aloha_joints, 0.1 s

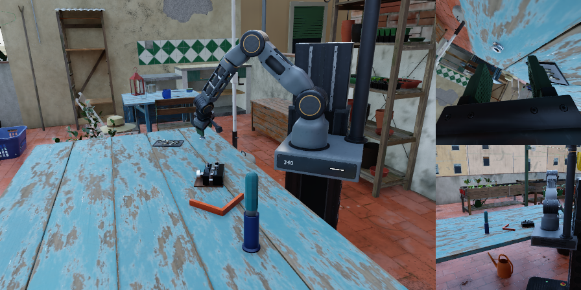R joints 87 39 104 -67 38 67, -19 -513 864, -55 -31 -77, 83 -24 -50, 54. Torso joints 472. Base. Camera 1260 194 1277, -85 -42 -32, -44 90 -3
[1.518, 0.681, 1.813, -1.165, 0.664, 1.178, 0.58, 0.472, 0.000, 0.000, 0.000]

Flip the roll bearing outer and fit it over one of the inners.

[1.575, 0.716, 1.756, -1.196, 0.631, 1.318, 0.58, 0.472, 0.000, 0.000, 0.000]
